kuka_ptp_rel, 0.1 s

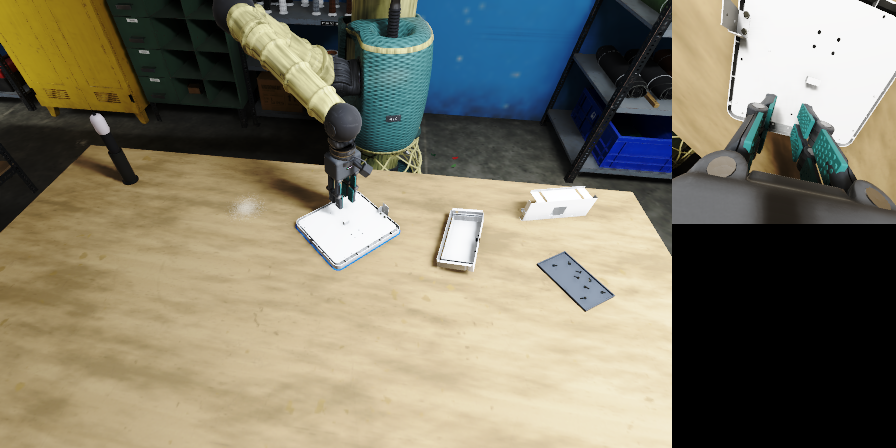R joints 145 38 35 101 -50 -73 5, 730 -271 66, -1 0 -100, 51 -86 -1, 30. Torso joints 301. Base. Camera 1467 -364 750, -68 7 -73, 11 99 -1

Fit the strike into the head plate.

PTP_REL {A1 -0.54, A2 0.08, A3 -0.29, A4 -0.50, A5 -0.11, A6 0.47, A7 -0.33}
GRIP(22.5)
